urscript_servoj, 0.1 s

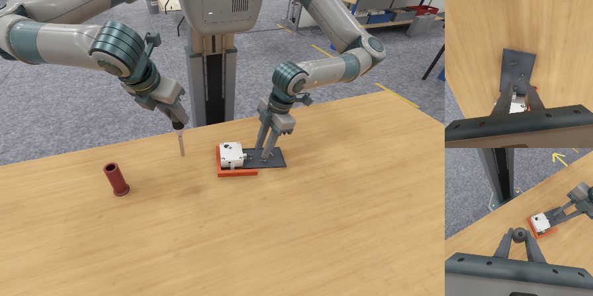R joints 68 58 -70 110 -71 92 96, 465 -263 215, -35 35 -87, 71 71 0, 32. L joints 58 20 -80 103 65 -87 -7, 510 -9 55, -4 -15 -99, 100 6 -5, 34. Torso joints 753. Base. Camera 994 -313 589, -69 23 -69, 32 95 0
servoj([1.1795, 1.0145, -1.2246, 1.9210, -1.2413, 1.5993, 1.6742]) # right
rq_move(191) # right
servoj([1.0209, 0.3504, -1.3876, 1.8042, 1.1318, -1.5238, -0.1190]) # left
rq_move(188) # left
set_torso([0.753])
set_base([0.000, 0.000, 0.0000])

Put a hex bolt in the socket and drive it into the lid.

servoj([1.1804, 1.0148, -1.2239, 1.9209, -1.2398, 1.6000, 1.6742]) # right
rq_move(210) # right
servoj([1.0783, 0.3111, -1.4727, 1.7864, 1.1306, -1.5446, -0.4060]) # left
set_base([0.000, 0.000, 0.0001])
